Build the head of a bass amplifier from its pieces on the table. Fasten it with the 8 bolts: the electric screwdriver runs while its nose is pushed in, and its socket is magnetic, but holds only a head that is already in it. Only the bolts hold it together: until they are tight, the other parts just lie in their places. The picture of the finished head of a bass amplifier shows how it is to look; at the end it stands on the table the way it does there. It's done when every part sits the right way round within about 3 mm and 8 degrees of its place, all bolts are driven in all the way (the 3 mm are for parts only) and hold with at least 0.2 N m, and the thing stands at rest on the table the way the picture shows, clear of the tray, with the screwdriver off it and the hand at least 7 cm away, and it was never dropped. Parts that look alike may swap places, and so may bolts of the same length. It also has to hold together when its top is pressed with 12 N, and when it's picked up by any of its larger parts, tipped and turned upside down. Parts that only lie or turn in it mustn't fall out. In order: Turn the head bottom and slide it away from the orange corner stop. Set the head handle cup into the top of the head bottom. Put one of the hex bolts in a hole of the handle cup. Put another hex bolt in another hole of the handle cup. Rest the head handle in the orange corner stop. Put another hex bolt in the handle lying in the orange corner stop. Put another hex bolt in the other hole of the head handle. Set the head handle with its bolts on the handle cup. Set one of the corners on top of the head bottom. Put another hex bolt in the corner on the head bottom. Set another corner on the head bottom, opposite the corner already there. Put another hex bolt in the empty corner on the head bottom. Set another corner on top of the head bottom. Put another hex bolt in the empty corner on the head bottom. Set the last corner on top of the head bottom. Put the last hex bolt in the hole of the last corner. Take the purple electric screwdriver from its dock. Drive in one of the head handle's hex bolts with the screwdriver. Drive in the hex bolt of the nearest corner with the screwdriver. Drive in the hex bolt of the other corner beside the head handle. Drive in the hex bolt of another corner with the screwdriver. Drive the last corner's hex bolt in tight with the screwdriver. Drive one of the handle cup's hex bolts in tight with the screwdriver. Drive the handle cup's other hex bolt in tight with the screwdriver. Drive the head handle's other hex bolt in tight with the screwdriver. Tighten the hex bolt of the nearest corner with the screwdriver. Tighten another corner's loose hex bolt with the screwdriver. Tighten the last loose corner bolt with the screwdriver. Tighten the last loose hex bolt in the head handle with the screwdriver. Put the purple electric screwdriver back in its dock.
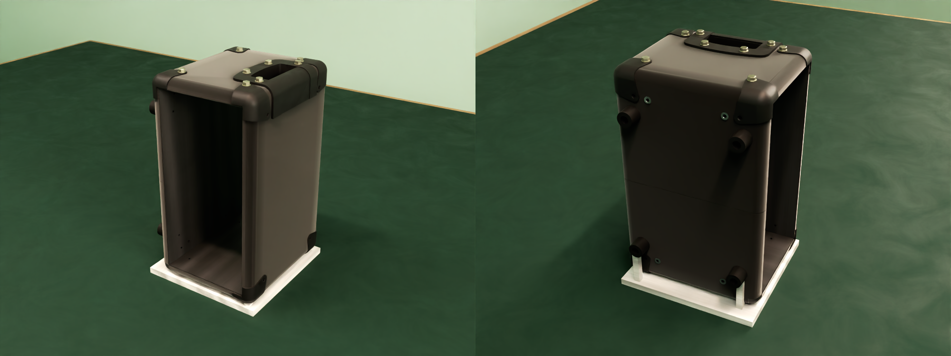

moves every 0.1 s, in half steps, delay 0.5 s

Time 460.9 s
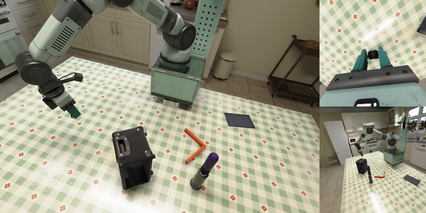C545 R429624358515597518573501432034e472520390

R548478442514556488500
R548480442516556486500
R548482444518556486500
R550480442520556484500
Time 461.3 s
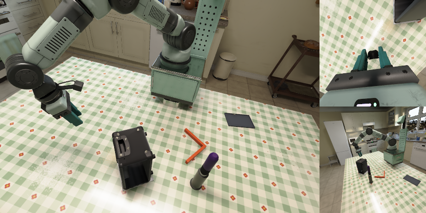C545 R438619346529595513536502407034e475523385

R548478442520556484500
R548482440522554485500
R548484438524554483500
R548486440527552481500
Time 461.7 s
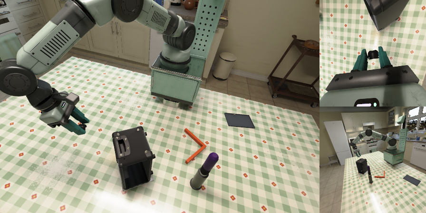C545 R449614333542590508496511401034e477526380

R550486440529552482500
R550488440531550482500
R550492442531548480500
R547498448529542482500
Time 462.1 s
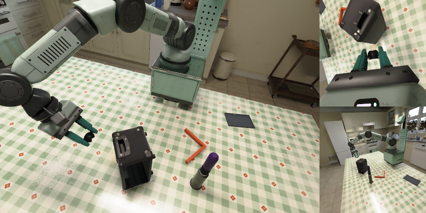C545 R459610320554584503460529413034e479532375

R544504453526536483500
R541510461522530485500
R538514471516522488500
R528518483509514495500
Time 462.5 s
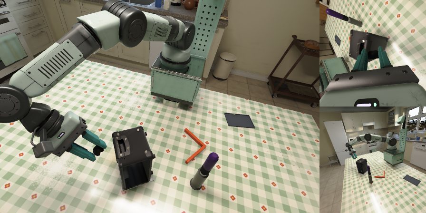C545 R470607308565576498437552442034e481540370

R521520495504506499500
R508514501
hold
R500500500
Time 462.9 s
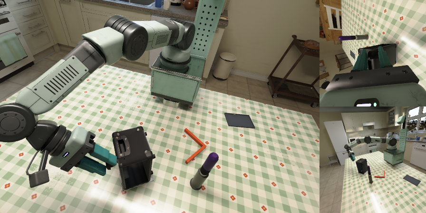C545 R479609299573568494434568469034e482549366

hold
hold
hold
hold
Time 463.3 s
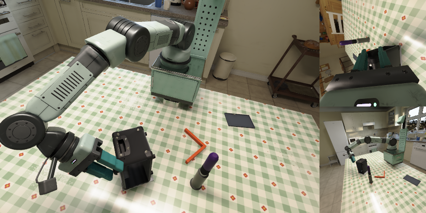C545 R483612297574567493433570474034e484549365

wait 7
R500502502
R503504508
R506508517
R509510523
R507508521
R505504511
hold
hold
